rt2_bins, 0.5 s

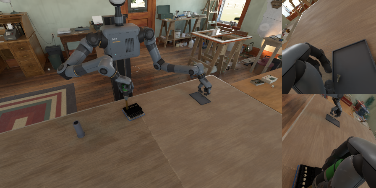R 447 -96 185, -3 3 -100, 24 97 2, 25, tips 17 18 123, 24 57 125, 6 61 124, -14 43 56. L 530 531 26, 1 0 -100, -92 -39 0, 5, tips 17 -31 108, 25 -61 109, 6 -44 75, -13 -40 66. Base. Camera 1181 -288 722, -74 30 -60, 38 92 -2

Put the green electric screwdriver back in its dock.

0 128 128 134 128 128 128 227 128 128 128 128 128 128 128 128 128 128 128 128 128 128 128 128 128 128 243 128 128 128 128 128 128 128 128 128 128 128 128 128 128 128
